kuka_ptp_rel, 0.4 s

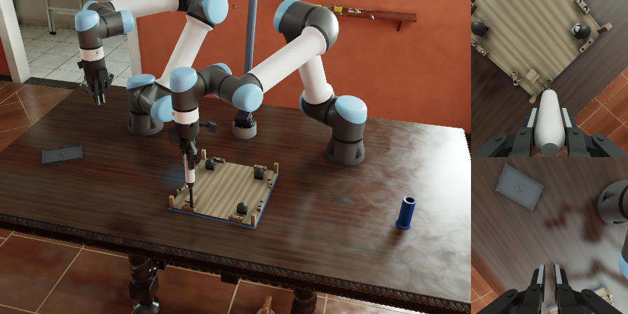R joints -35 -36 125 89 90 -95, 338 -450 276, 0 0 -100, -87 50 0, 11. L joints 33 25 79 104 90 -16, 545 -49 213, 0 1 -100, 75 66 1, 29. Camera 1724 401 1075, -80 -20 -56, -25 97 1

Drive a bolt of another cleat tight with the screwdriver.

L: GRIP(19.8)
